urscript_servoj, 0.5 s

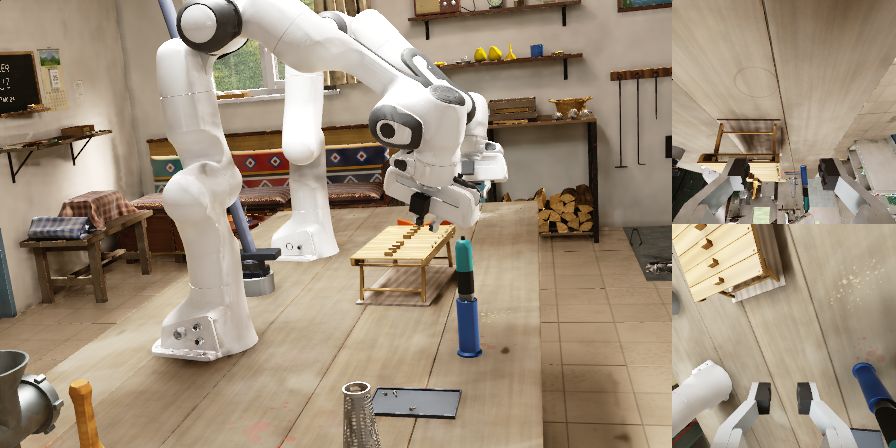R joints 4 -3 1 137 22 60 -76, 495 -275 229, -24 31 -92, 88 -34 -34, 22. L joints -9 6 6 138 35 45 -126, 531 337 164, -5 -42 -91, 99 -11 0, 60. Camera 720 -1784 579, -26 94 -22, 97 24 -9
servoj([0.0646, -0.0452, 0.0093, 2.3901, 0.3924, 1.0537, -1.3264]) # right
rq_move(184) # right
servoj([-0.1560, 0.1094, 0.0988, 2.4148, 0.6066, 0.7913, -2.2053]) # left
rq_move(63) # left

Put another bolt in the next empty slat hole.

servoj([-0.0457, -0.1052, -0.0792, 2.4426, 0.4451, 1.0334, -0.9083]) # right
